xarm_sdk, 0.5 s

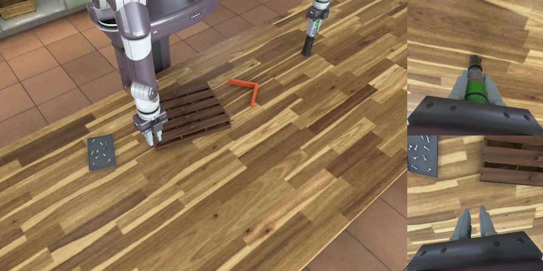R 370 -270 150, 0 1 -100, 0 100 1, 22. L 264 662 130, 0 1 -100, -1 100 1, 33. Base. Camera 1016 -581 1022, -49 40 -77, 62 79 1
right.set_servo_cartesian([369.8, -269.8, 150.0, 179.7, 0.0, -179.8])
right.set_gripper_position(196)
left.set_servo_cartesian([263.8, 661.7, 129.9, 179.6, 0.0, -179.7])
left.set_gripper_position(302)
base.move(0.0, 0.0, 0.0)

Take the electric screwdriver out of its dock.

right.set_servo_cartesian([377.1, -266.1, 140.1, 174.3, -5.1, -193.7])
right.set_gripper_position(87)
left.set_servo_cartesian([262.4, 662.3, 186.6, 179.6, 0.1, -179.7])
left.set_gripper_position(13)
base.move(-0.1, 0.0, 0.0)
